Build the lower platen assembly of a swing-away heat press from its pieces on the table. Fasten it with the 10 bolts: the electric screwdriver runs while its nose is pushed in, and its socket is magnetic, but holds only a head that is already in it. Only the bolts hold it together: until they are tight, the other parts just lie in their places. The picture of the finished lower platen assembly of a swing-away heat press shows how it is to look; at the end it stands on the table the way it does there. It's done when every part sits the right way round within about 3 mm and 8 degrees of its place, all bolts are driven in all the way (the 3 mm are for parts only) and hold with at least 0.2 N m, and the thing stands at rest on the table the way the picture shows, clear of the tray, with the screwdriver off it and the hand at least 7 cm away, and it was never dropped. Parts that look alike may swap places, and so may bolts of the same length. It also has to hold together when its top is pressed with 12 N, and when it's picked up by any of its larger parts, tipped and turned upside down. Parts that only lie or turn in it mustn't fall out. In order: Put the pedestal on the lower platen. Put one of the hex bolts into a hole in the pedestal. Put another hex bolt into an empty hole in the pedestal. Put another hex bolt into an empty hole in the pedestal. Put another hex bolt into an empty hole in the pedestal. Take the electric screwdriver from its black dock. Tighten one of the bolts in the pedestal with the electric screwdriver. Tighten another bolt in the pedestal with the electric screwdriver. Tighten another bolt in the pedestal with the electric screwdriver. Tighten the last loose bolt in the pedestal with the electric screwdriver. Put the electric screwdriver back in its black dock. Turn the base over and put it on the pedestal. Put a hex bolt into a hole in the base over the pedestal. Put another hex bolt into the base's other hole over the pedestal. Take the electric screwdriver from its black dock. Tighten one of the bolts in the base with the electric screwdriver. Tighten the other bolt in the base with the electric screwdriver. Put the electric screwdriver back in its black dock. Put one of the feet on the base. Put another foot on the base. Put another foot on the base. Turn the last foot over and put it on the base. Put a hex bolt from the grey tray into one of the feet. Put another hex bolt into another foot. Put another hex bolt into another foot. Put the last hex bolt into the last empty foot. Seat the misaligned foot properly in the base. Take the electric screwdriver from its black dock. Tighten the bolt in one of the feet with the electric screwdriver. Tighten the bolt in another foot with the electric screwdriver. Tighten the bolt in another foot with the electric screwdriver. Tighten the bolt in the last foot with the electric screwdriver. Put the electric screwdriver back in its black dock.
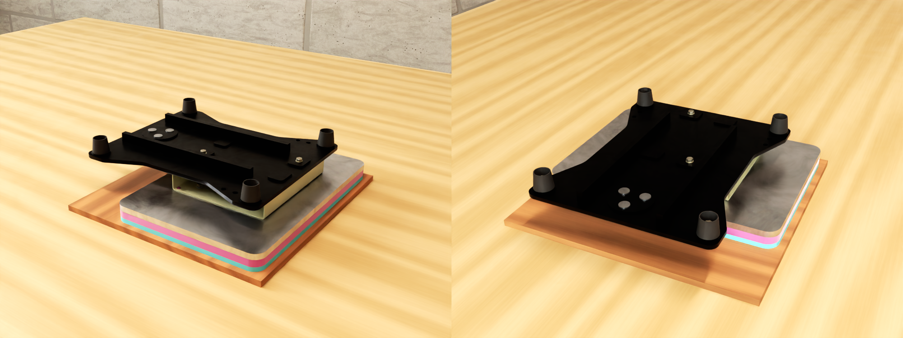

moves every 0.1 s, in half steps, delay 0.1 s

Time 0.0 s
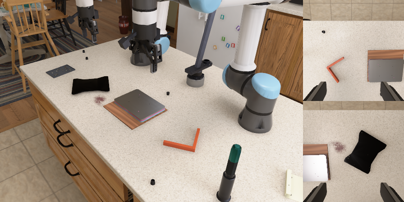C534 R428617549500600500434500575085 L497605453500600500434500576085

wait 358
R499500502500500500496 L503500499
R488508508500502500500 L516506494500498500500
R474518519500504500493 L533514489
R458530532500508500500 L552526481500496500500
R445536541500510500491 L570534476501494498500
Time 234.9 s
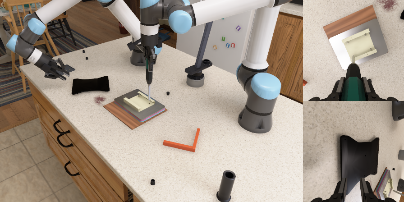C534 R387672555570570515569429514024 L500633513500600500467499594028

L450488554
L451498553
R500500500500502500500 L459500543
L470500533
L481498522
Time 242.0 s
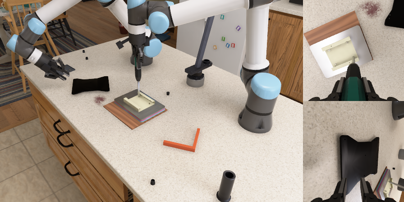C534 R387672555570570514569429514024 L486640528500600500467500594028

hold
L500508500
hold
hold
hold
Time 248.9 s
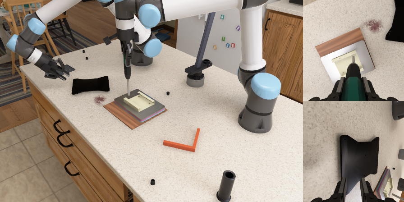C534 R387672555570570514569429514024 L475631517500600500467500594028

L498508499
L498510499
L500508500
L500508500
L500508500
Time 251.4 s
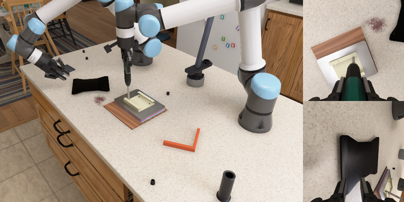C534 R387672555570570514569429514024 L475640517500600500467500594028

hold
L500508500
hold
hold
hold
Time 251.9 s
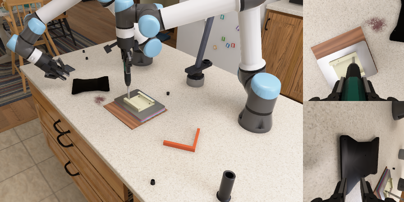C534 R387672555570570514569429514024 L475640517500600500467500594028

L502508501
hold
L500508500
hold
hold
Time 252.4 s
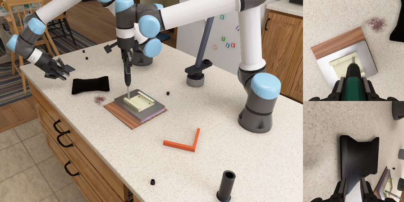C534 R387672555570570514569429514024 L475640517500600500467500594028

hold
L502508501
hold
hold
L500508500
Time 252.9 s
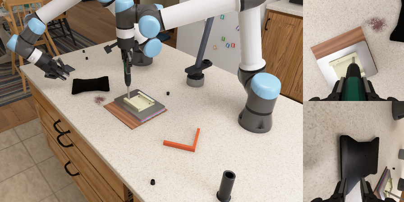C534 R387672555570570514569429514024 L475641517500600500467500594028

hold
hold
hold
L501508498
hold
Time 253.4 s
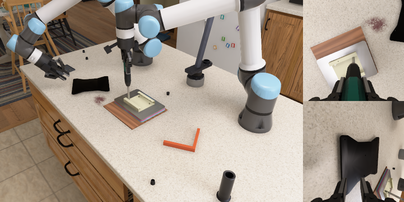C534 R387672555570570514569429514024 L475641517500600500467500594028

L500508500
L502508501
hold
hold
L500508500
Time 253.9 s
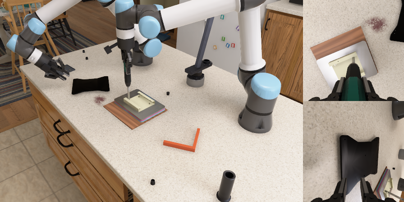C534 R387672555570570514569429514024 L475641517500600501467499594028

hold
hold
hold
hold
hold
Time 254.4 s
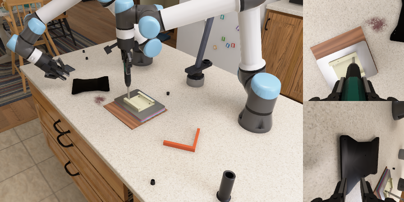C534 R387672555570570514569429514024 L475641517500600501467500594028

hold
hold
hold
hold
L500504500
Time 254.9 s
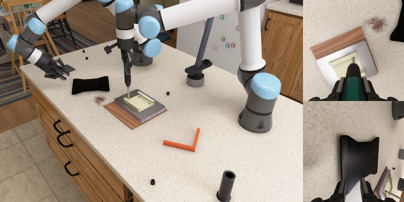C534 R387672555570570514569429514024 L475641517500600501467500594028

L500490500
L502474501
L503452499
L510440491
L532458468
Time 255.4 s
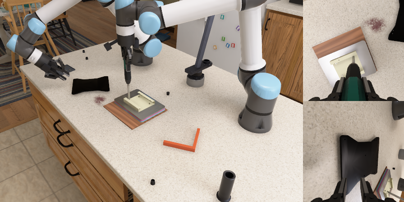C534 R387672555570570514569429514024 L475636517500600500467500594028

L549482447
L552496446
L546498455
L532500466
R500500500 L522498475
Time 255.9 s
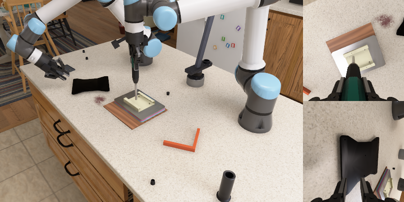C534 R387672555570570514569429514024 L486630505500600501467499594028

L512498488
hold
hold
hold
hold
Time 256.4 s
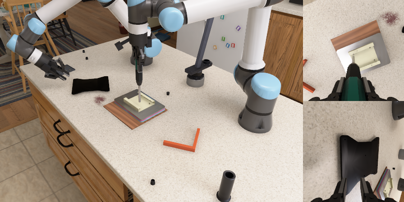C534 R387672555570570514569429514024 L489630502500600501467500594028

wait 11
L500500500
L498504499
L496506498
L498508499
L500508500
L500510500
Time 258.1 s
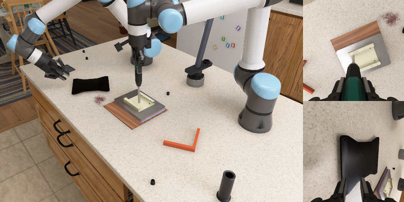C534 R387672555570570514569429514024 L489632502500600501467500594028

L498510499
L498508499
L500508500
L500508500
L500510500
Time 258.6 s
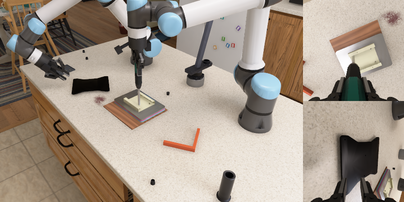C534 R387672555570570514569429514024 L488635502500600501467500594028

L500508500
L500508500
L500508500
L500508500
L500508500
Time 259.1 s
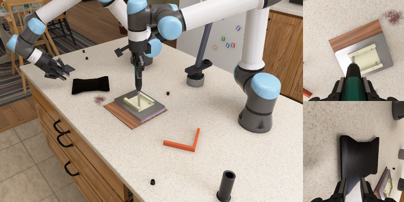C534 R387672555570570514569429514024 L488638502500600501467500594028

L500506500
L500508500
L500506500
L500508500
L500508500
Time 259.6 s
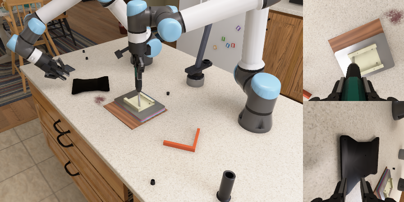C534 R387672555570570514569429514024 L488639502500600500467500594028

L500510500
hold
L502508501
L502508501
hold
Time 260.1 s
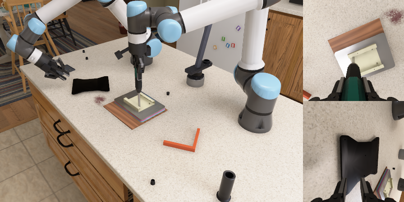C534 R387672555570570514569429514024 L488640502500600500467500594028

L500508500
hold
L500508500
hold
hold
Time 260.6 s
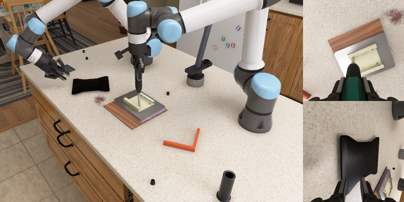C534 R387672555570570514569429514024 L488640502500600500467500594028

L500508500
hold
L502508501
L502508501
hold
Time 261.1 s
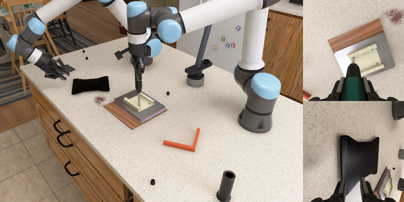C534 R387672555570570514569429514024 L488640502500600500467500594028

L500508500
L500510500
hold
hold
hold
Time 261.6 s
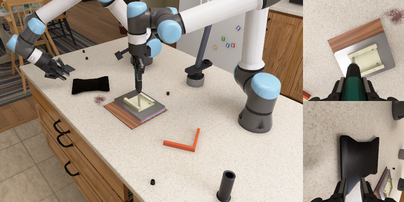C534 R387672555570570514569429514024 L488641502500600500467500594028

hold
hold
hold
L500510500
hold
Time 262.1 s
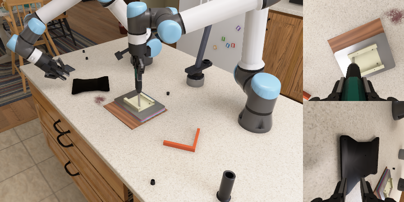C534 R387672555570570514569429514024 L488641502500600500467500594028

hold
hold
hold
hold
L502510501
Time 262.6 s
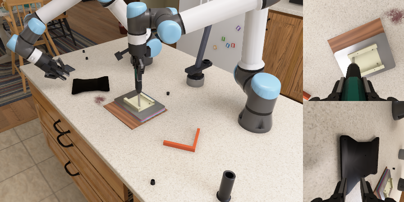C534 R387672555570570514569429514024 L488641502501600501467500594028

hold
hold
hold
hold
hold
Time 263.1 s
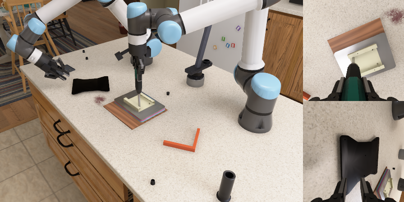C534 R387672555570570514569429514024 L488641502500600500466500594028

L500510500
hold
hold
hold
hold
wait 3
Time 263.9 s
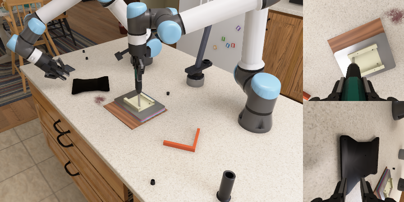C534 R387672555570570514569429514024 L488641502501600500467500594028

hold
L502500501
L502486501
L502466501
L500442500
L498418499
L500402500
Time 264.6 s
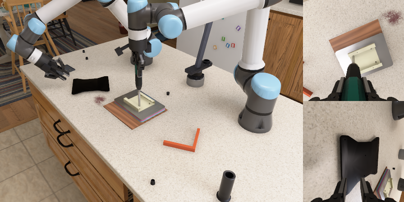C534 R387672555570570514569429514024 L488634502500600500467499594028

L508400491
L518410475
L533440449
L551474424
L560496413
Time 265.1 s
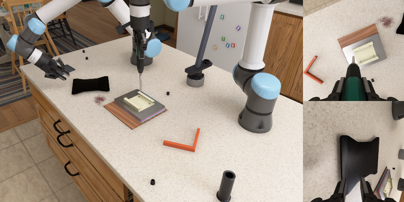C534 R387672555570570514569429514024 L492612496500600501467499594028

L560500413
L560498413
L558498412
L559498410
L564500410
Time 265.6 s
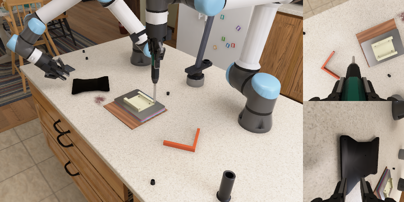C534 R387672555570570514569429514024 L508611472499600501467499594028

L564498410
L564494408
L563494412
L560494413
L560496413
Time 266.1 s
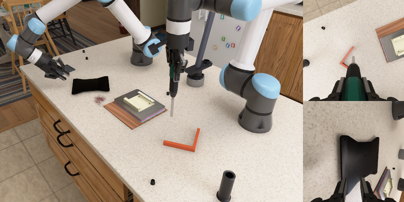C534 R387672555570570514569429514024 L525611448499600501467499594028

L560496413
L560496413
L559498410
L559498410
L559496410
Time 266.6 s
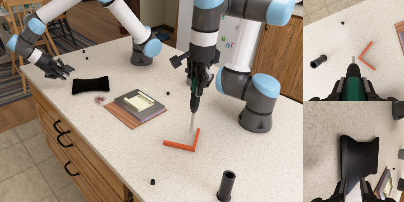C534 R387672555570570514569429514024 L541610424499600501467499594028

L562498409
L563500412
L560500413
L558502414
L550516426
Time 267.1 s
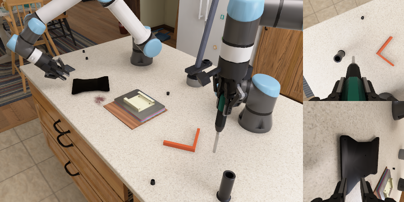C534 R387672555570570514569429514024 L557610400499600501467499594028

L538532444
L523550467
L508560486
L502564496
L501564503
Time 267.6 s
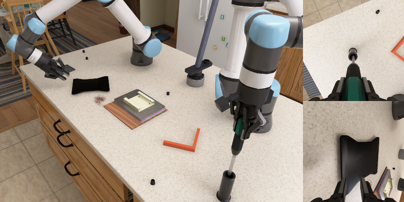C534 R387672555570570514569429514024 L565621387500600501467499594028

L501562503
L499556502
L499550502
L499544502
L499534502
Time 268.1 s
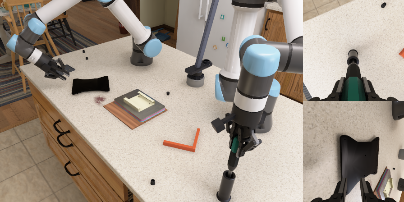C534 R387672555570570514569429514024 L566637387500600501467499594028

L500526500
L500520500
L501514498
hold
hold
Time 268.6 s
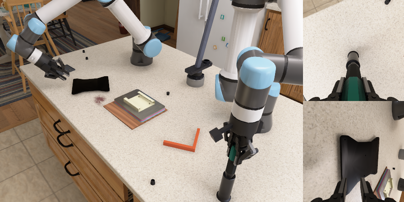C534 R387672555570570514569429514024 L566644387500600500467500594028

hold
hold
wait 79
L502502501500500500526
R504512502
R509528504
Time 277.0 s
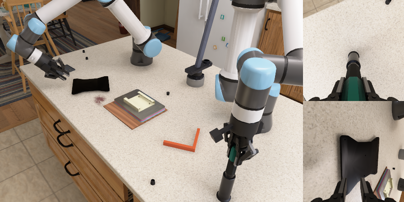C534 R387672555570570514569429514024 L566645387499600499467500594039

R515538506
R515540505
R514536504 L498488499
R509528504 L498472499
R505518502 L500456500
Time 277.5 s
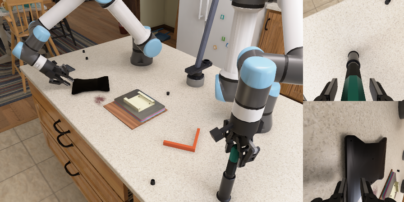C534 R391682557570570514569429514024 L566643387500600500467500594055

R504514502 L500446500
R503510499 L500438500
R502508501 L500436500503500499497
R500504500 L504432500
R500502500 L513432501500500500485
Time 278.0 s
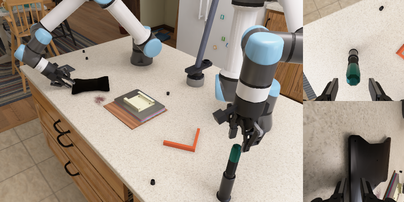C534 R392685557570570514569429514024 L566627387500600500467500594051

L530446500
L546466500500500500494
L548488501
L539494502
L522500499
